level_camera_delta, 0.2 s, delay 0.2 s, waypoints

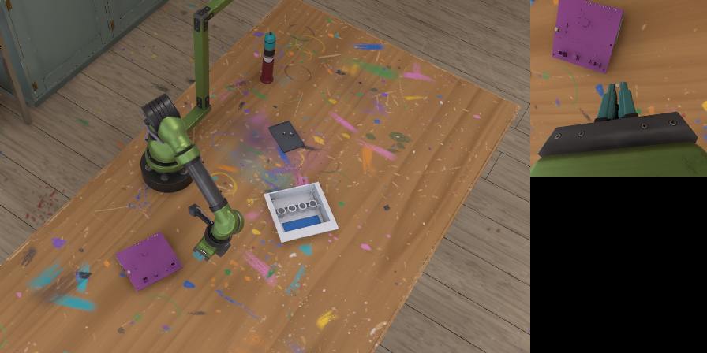R -81 1573 872, -35 93 11, 49 8 87, 9. Camera 1657, 5 81 59, 100 -6 0

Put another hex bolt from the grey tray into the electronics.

R457531484503489508498
